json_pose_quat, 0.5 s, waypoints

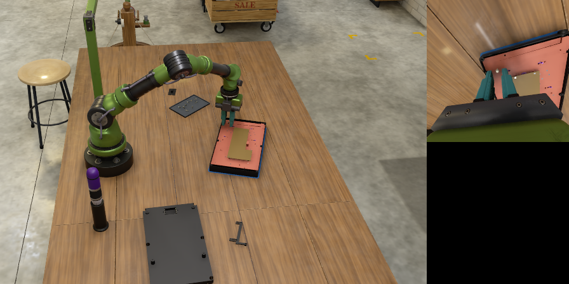R 452 147 800, 0 0 -100, 92 -39 0, 20. Camera 143 -1389 1902, 13 78 -61, 99 -14 3
{"arm": {"position": [0.452, 0.147, 0.800], "rotation": [0.001, -0.834, -0.551, -0.001], "gripper": 0.020}}

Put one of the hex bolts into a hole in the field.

{"arm": {"gripper": 0.000}}
